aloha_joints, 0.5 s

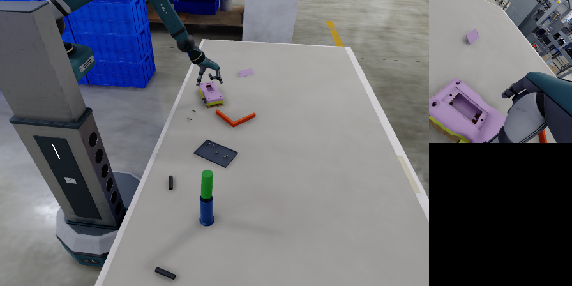R joints 67 54 99 -8 1, 313 -545 856, 0 3 -100, 38 -92 -3, 69, tips 15 -12 123, 15 102 125, 6 43 76. Torso joints 710. Base. Camera -902 -732 1551, 74 10 -66, 14 -99 0
[1.163, 0.937, 1.723, -0.133, 0.018, 0.72, 0.015, -0.012, 0.123, 0.015, 0.102, 0.125, 0.006, 0.043, 0.076, 0.710, 0.000, 0.000, 0.000]

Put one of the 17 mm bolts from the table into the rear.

[1.218, 0.847, 1.830, -0.121, -0.042, 0.37, 0.016, 0.013, 0.111, 0.016, 0.081, 0.112, 0.007, 0.043, 0.074, 0.710, 0.000, 0.000, 0.000]
